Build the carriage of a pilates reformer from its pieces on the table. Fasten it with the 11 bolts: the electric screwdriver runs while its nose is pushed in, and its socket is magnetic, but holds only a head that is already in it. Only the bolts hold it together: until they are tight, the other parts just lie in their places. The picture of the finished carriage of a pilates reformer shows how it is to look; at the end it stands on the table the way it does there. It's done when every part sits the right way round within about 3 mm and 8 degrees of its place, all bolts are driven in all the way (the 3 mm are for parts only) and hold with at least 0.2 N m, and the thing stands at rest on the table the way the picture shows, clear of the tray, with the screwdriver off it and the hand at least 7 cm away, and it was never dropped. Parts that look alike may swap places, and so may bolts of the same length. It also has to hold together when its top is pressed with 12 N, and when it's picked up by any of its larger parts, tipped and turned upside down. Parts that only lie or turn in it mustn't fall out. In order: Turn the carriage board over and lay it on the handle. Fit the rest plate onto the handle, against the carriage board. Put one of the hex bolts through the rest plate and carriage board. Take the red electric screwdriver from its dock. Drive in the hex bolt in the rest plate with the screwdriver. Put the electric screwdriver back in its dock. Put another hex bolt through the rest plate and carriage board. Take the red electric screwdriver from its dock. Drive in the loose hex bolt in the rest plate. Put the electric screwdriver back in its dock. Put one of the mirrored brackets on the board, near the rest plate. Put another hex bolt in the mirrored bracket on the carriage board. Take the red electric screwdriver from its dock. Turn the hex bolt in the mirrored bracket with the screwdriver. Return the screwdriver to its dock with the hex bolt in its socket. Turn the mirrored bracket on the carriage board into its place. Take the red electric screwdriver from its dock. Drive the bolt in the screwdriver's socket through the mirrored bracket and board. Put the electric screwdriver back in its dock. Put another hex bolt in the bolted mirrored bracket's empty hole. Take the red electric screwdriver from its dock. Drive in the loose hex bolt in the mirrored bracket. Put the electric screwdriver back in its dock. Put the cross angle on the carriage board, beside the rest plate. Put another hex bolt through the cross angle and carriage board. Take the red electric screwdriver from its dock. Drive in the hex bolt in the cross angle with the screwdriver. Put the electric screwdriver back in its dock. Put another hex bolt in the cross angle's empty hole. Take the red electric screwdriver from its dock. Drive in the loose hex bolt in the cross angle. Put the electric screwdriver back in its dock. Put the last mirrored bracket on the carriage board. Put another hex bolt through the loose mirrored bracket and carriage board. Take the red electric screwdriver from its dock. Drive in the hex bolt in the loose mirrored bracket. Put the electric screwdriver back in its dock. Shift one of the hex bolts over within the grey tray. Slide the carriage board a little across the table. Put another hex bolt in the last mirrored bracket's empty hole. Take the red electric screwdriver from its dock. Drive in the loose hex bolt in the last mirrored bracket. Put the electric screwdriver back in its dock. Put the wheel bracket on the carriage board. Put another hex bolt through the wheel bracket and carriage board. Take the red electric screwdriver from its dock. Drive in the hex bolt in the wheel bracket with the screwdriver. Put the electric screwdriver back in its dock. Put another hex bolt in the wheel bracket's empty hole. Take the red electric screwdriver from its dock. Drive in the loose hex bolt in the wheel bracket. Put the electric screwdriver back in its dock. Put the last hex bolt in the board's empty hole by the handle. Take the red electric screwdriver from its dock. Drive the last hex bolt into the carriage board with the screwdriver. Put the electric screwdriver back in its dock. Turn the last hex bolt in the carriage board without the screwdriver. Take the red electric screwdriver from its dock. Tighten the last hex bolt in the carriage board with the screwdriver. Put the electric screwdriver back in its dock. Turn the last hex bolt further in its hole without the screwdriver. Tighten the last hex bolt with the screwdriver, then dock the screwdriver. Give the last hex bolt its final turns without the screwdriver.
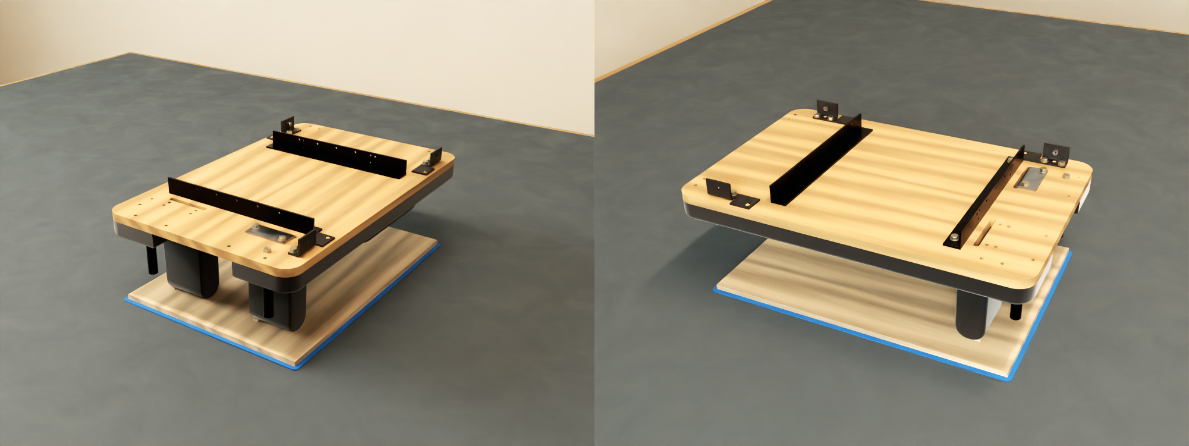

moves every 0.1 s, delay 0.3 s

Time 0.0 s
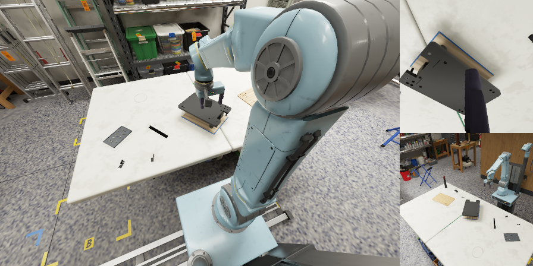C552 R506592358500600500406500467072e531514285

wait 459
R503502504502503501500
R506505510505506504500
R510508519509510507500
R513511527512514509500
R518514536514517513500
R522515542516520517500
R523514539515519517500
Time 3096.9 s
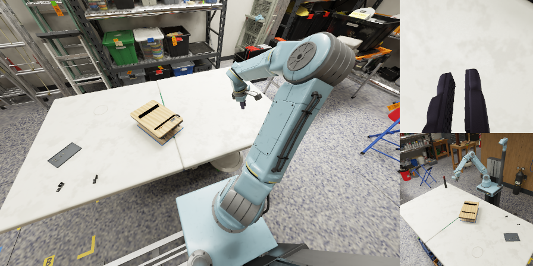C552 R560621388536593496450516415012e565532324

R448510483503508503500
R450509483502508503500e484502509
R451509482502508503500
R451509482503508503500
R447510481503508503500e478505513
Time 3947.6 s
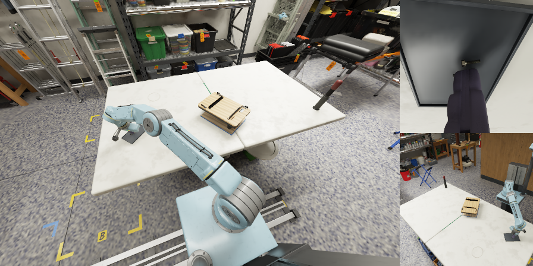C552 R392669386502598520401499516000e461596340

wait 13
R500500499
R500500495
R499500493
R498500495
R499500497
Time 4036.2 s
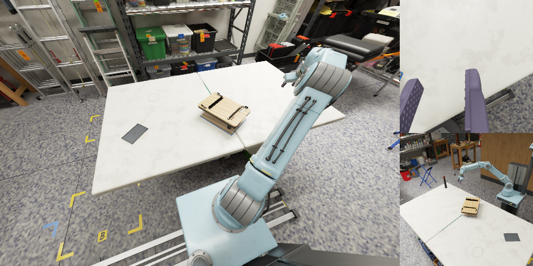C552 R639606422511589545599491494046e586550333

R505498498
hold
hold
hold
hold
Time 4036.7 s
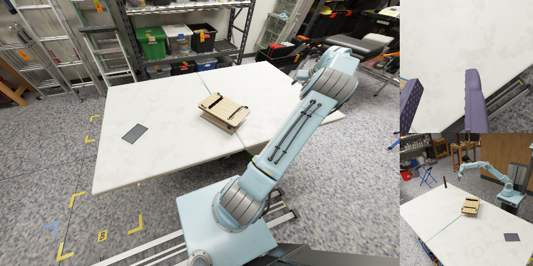C552 R647603418509588547598501480046e591553331

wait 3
R500500500500501500500 B500495500
B500486499
B500475499
B499466499
B499457498
B500450498
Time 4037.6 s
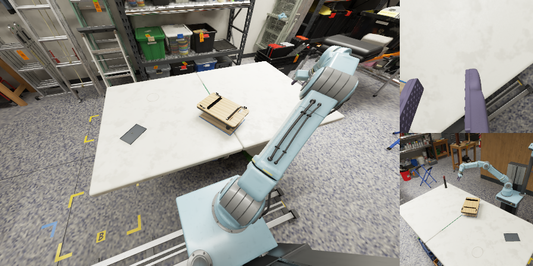C552 R647603418510588547598500479046e590553331

B499444498
B499439498
B499436497
B499436497
B500436497
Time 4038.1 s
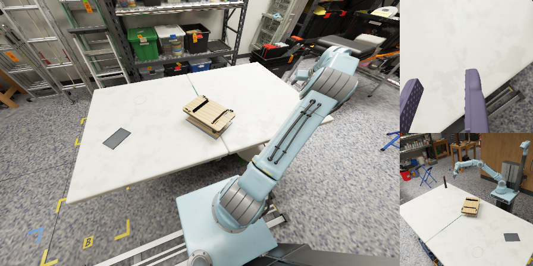C552 R647603418510588547598500479046e588553330

B500437498
B499440498
B499446498
B500452498
B501459498
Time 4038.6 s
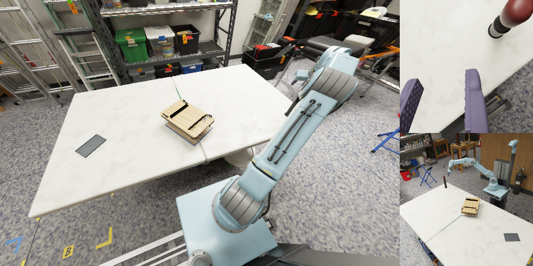C552 R647604418510588547598500479046e587553330

B500468498
B499477499
B500487500
hold
hold
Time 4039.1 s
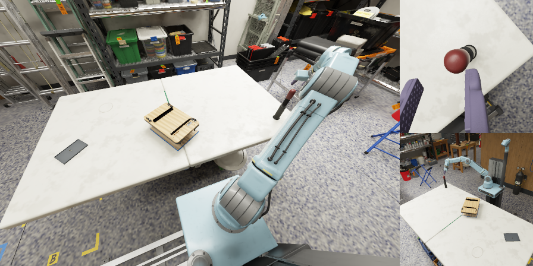C552 R647604418510588547598500479046e589553331

hold
hold
hold
hold
hold
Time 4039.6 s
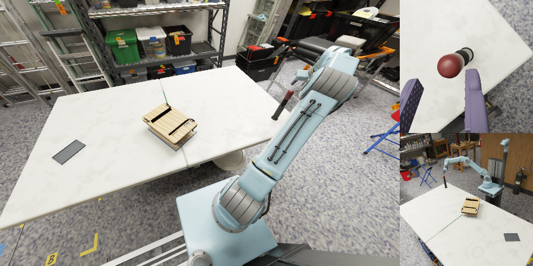C552 R647603418510588547598500479046e591553331

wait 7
R498501503500499500500
R495503507500498500500
R494508508500498500500
R496512505500498500500
R498512503
R500510501
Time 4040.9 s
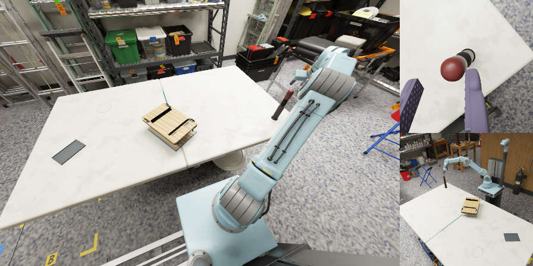C552 R646604420509588547598500481046e591554332

R500507500
R500503500
R499501501
hold
hold
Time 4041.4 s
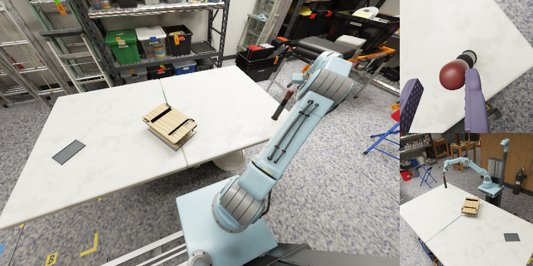C552 R645610421508588547598500482046e591555333

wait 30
R500501500
R501506500
R501511500
R501514500499500501500
R501513500
R501512500
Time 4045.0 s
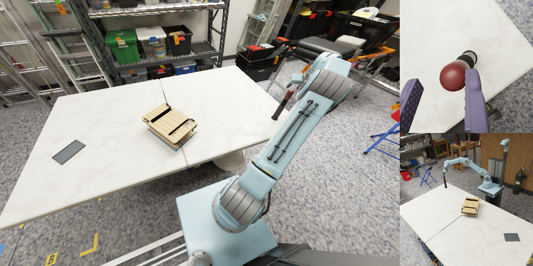C552 R645611422508588547598500482046e591556334

R500511500
R500510500
R501510500
R501509499
R500509499
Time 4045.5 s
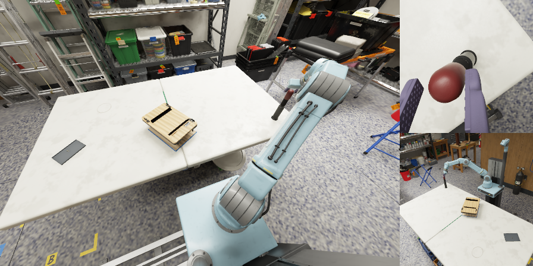C552 R645618422508588547598501482046e593558335

R499509500
R499509501
hold
R498502500
R498501500
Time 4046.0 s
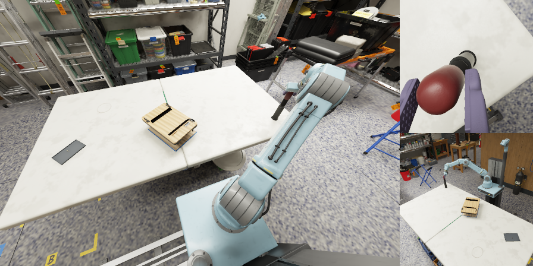C552 R646623422508588547598501482046e593559335

hold
R499500500
R499500500500500500480
hold
hold
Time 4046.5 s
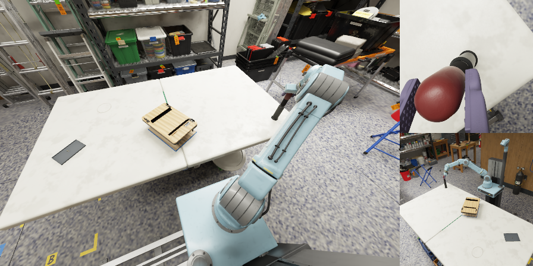C552 R645624422508588547598501482046e593559335

hold
hold
hold
hold
hold
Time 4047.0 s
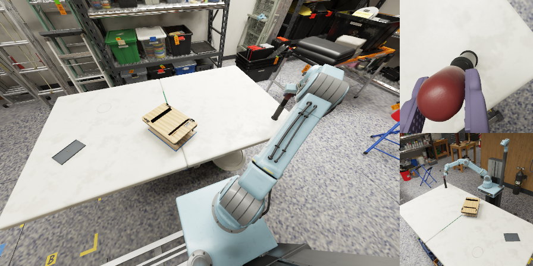C552 R645624422508588547598501482035e593559335

hold
R500497500
R500494500
R499492500
R499493500
R500495500
R500497499
R500498499
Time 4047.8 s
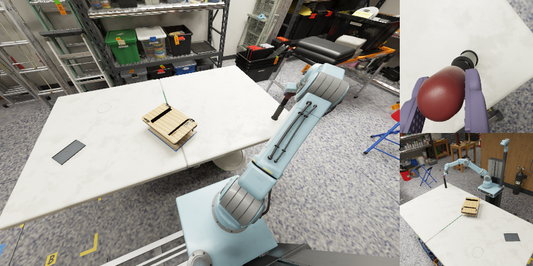C552 R644623422508588546598501482035e593559335

hold
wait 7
R500498500
R499492500
R499484499
R499474500
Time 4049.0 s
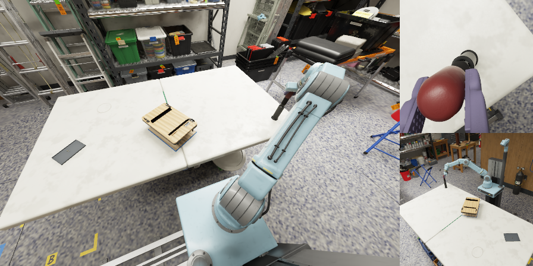C552 R644622422508588546598501482035e592558335

R499468501
R498462502e497495498
R499458502
R502458501
R502464502
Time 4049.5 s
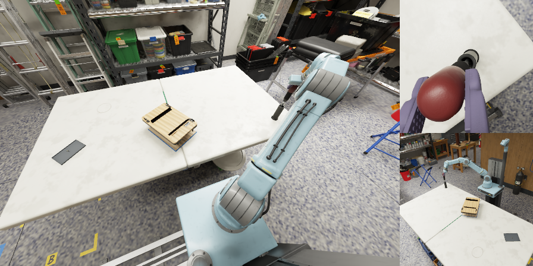C552 R644610422507588546598501483035e590556334

R502473501
R498480499
R487483499500498500500
R474484500499496500500
R461490502499494500500
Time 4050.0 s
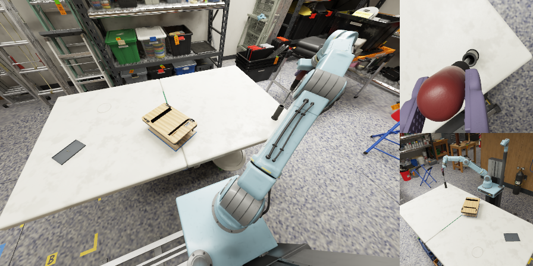C552 R644591422508588546598501482035e590556336

R453498502499493500500
R447501501499492500500
R446501500498492500500e477477488
R448502500498492500500
R446503501499491501500
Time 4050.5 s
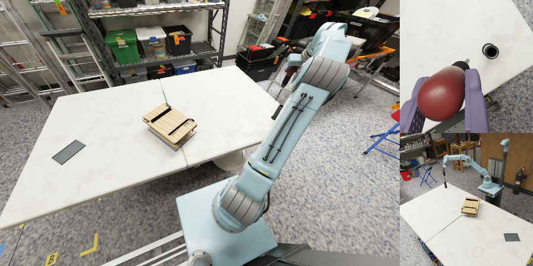C552 R625586423504589546600500492035e581546332

R444502501499491501500
R446501501498492500500
R445500502499492500500
R445501503499492501500
R447501502499492501500e484493498
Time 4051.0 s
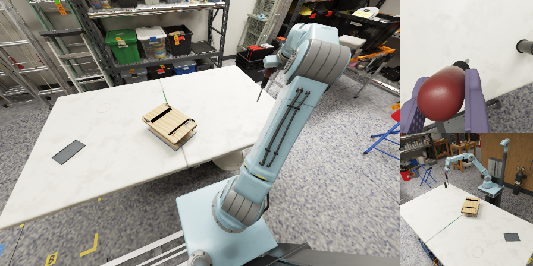C552 R596588424496590543600500508035e568536327

R446502503499491500500
R446501503500492500500
R444500504500492501500
R444499503499491501500
R447499502499491501500e486500503
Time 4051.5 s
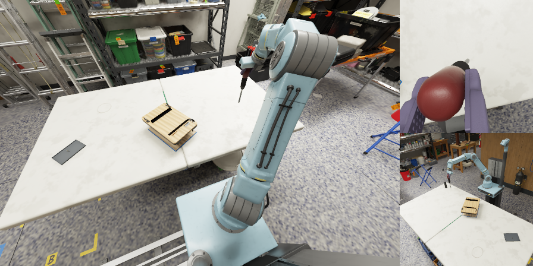C552 R566589426490591541597500524035e557531326

R447500502500492501500
R447502502501492500500
R446502502500491500500
R448501502500492501500
R447501501501492501500e486504508
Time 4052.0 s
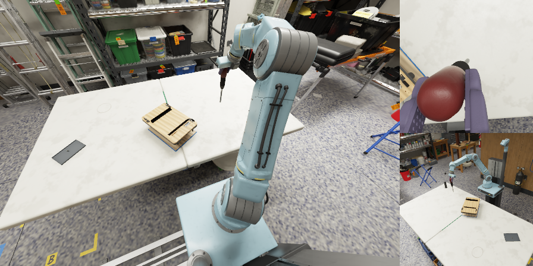C552 R536589428483591538592501539035e547530328

R447501500501491501500
R449501500501491501500
R448502500500492501500
R446501499501492501500
R444501499501492501500
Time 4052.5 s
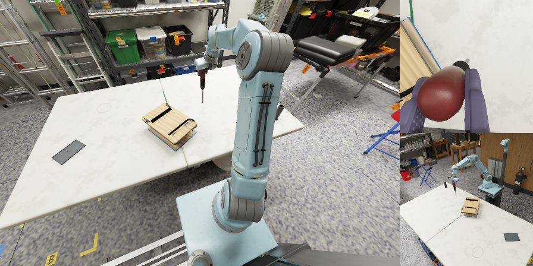C552 R507591429476590536585501553035e538532332

R443502500501491501500
R444502502501492501500e478515515
R445501503502492501500
R447500503502492501500
R452501501501492501500
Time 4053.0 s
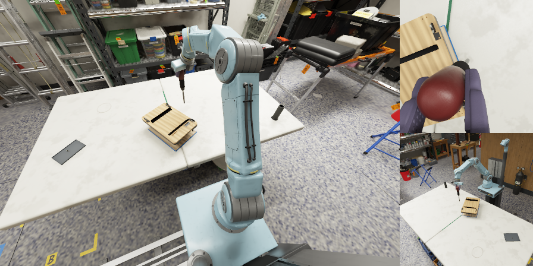C552 R476592429470589533575501566035e526537338

R459502501501493501500
R471503501501496501500
R480504501501497501500
R490505500
R497506500
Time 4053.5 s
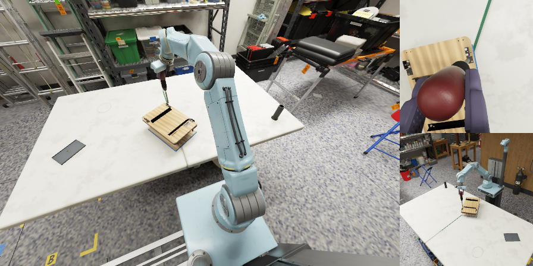C552 R451593430464588530565501576035e512547345

R500504500
R501502500
hold
hold
hold
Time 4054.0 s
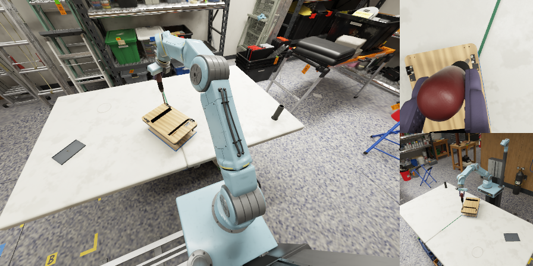C552 R447596431463588530564500577035e509550347

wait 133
R500499502
R500499506
R500500508
R500501506501500501500
R501502502
R501502500
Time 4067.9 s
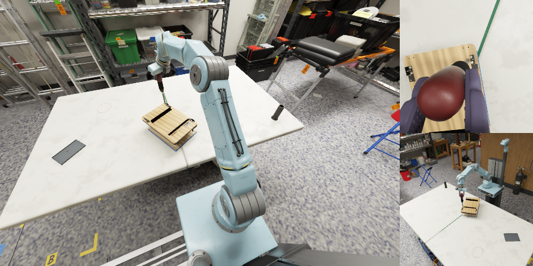C552 R447597432463588530564501577035e509551348

hold
hold
hold
hold
hold
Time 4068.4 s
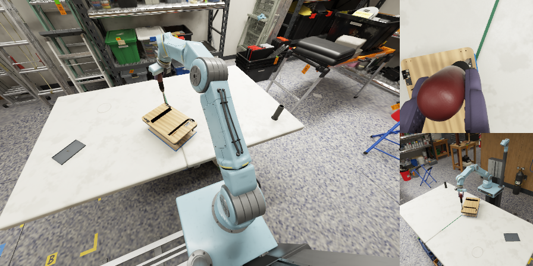C552 R447598434462587531564500577035e509552349

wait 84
R501499499
R502499499
hold
hold
hold
hold
hold
hold
hold
hold
hold
hold
hold
hold
hold
hold
hold
hold
hold
hold
hold
hold
hold
R500499501499500500500
R500498501
hold
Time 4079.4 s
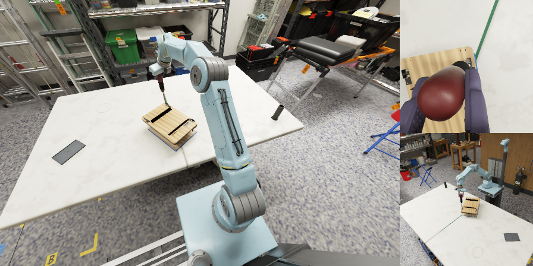C552 R447598434462587531564500577035e509551348

hold
hold
hold
hold
hold
hold
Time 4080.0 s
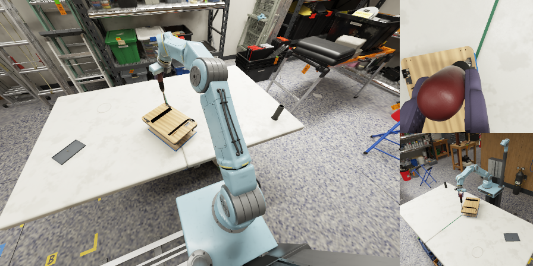C552 R447598434463588530564501577035e509552349

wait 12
R500502500
R500506500e502508502
R501506500
R501502500
hold
hold
hold
hold
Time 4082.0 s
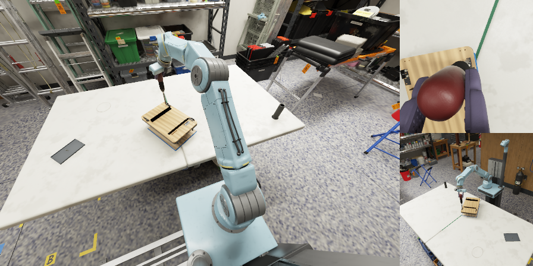C552 R447598434462588530564501577035e509552349

hold
hold
hold
hold
hold
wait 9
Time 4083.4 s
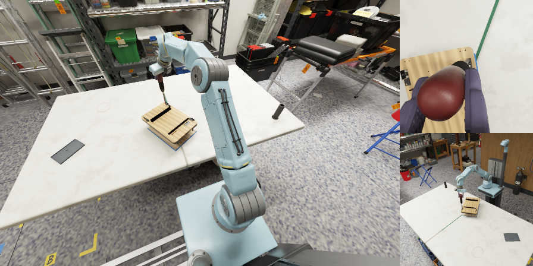C552 R447598434462587530564501577035e510552349

hold
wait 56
R500500499
R500501499
R500502499
R500503500
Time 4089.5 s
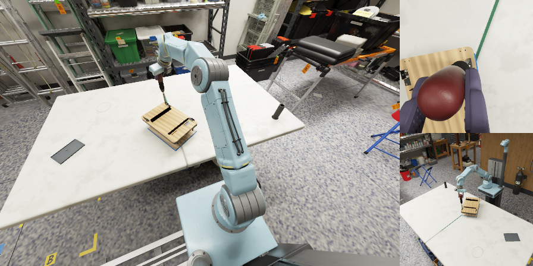C552 R447598434462587530564501577035e510552349

R499504500
R499505501
R500506501
R500506500
R500506500
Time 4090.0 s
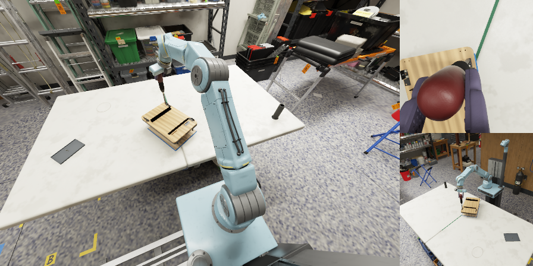C552 R447598434462587531564501577035e509552349

hold
hold
R500505501
hold
R500505500
